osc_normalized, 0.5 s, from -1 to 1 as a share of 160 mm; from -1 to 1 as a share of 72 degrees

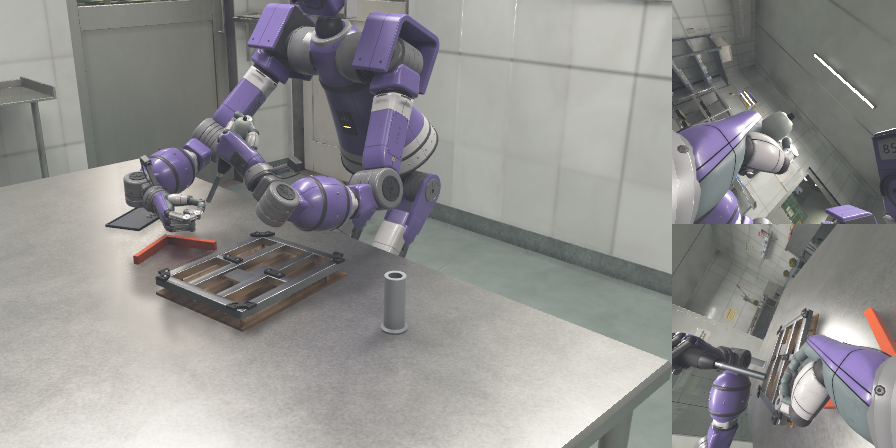R 521 26 95, -60 80 3, 77 58 -28, 0, tips 18 39 106, 19 51 108, 7 43 70, -10 41 62. L 462 96 295, -69 -63 36, -72 54 -44, 0, tips 35 -65 103, 21 -38 67, 5 -38 66, -10 -34 61. Base. Camera 1412 1287 636, -67 -65 -35, -69 72 -1

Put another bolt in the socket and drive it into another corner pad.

[-0.002, 0.000, 0.004, 0.001, 0.014, 0.015, 1.00, 0.000, 0.000, 0.000, 0.000, 0.000, 0.000, 0.000, 0.000, 0.000, 0.000, 0.000, 0.000, -0.027, -0.027, -0.058, -0.018, -0.009, -0.012, 1.00, 0.000, 0.000, 0.000, -0.009, -0.006, 0.000, 0.000, 0.000, 0.000, 0.000, 0.000, 0.000, 0.000, 0.000, 0.000]
